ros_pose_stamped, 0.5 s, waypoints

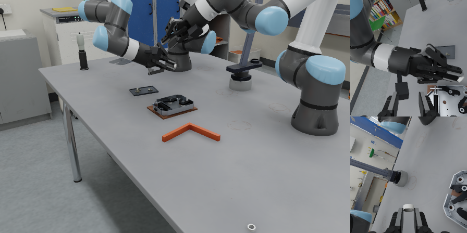R 364 -36 161, -88 17 -45, 48 33 -81, 15. L 409 49 274, 44 -61 -66, -87 -12 -47, 31. Camera 982 944 498, -50 -75 -44, -83 55 -1
right_pose: {position: {x: 0.3641, y: -0.0358, z: 0.1614}, orientation: {x: -0.525, y: -0.670, z: 0.242, w: 0.466}}
right_gripper: {position: 0.0155}
left_pose: {position: {x: 0.4092, y: 0.0491, z: 0.2739}, orientation: {x: 0.628, y: -0.660, z: 0.408, w: 0.055}}
left_gripper: {position: 0.0305}

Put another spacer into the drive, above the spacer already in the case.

right_pose: {position: {x: 0.4105, y: -0.0311, z: 0.1800}, orientation: {x: -0.434, y: -0.630, z: 0.184, w: 0.617}}
right_gripper: {position: 0.0064}
left_pose: {position: {x: 0.4285, y: 0.0194, z: 0.2456}, orientation: {x: 0.624, y: -0.659, z: 0.416, w: 0.058}}
